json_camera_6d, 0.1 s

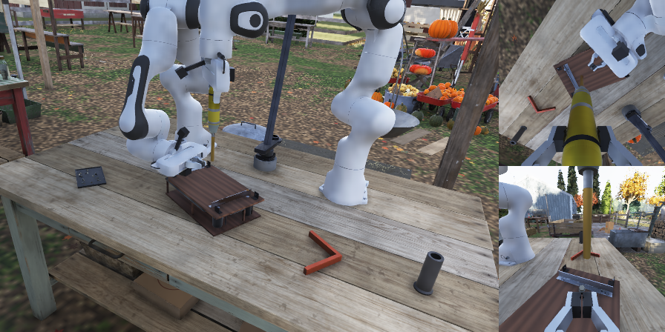R -158 -5 1096, 89 26 -37, -45 36 -82, 2. L -100 -199 974, -7 90 43, -29 -43 86, 34. Camera 648, 8 -90 -43
{"right": {"position": [-0.158, -0.005, 1.096], "rotation": [0.080, -0.898, -0.433, -0.449, 0.355, -0.820], "gripper": 0.002}, "left": {"position": [-0.100, -0.199, 0.974], "rotation": [-0.953, 0.066, -0.295, -0.295, -0.426, 0.855], "gripper": 0.034}}

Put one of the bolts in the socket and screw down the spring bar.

{"right": {"position": [-0.149, -0.002, 1.093], "rotation": [0.082, -0.897, -0.434, -0.450, 0.355, -0.819], "gripper": 0.000}, "left": {"position": [-0.116, -0.207, 0.985], "rotation": [-0.965, 0.047, -0.258, -0.253, -0.429, 0.867], "gripper": 0.000}}
